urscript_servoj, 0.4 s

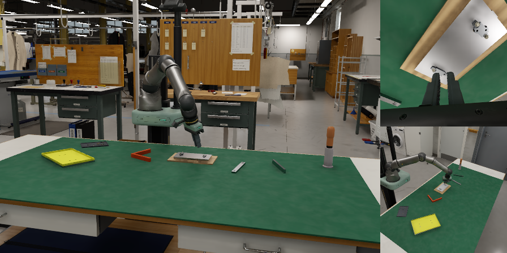R joints -33 63 2 62 17 63 -107, 538 423 84, -26 19 -95, -73 -68 6, 11. Torso joints 536. Base. Camera 2297 805 532, -95 -23 -20, -24 97 1
servoj([-0.5801, 1.0940, 0.0420, 1.0742, 0.3005, 1.1049, -1.8694])
rq_move(229)
set_torso([0.536])
set_base([0.000, 0.000, 0.0000])

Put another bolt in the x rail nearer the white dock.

servoj([-0.4948, 1.0119, 0.0275, 1.2606, 0.3664, 1.0876, -1.7539])
rq_move(220)
set_base([0.000, 0.000, 0.0001])
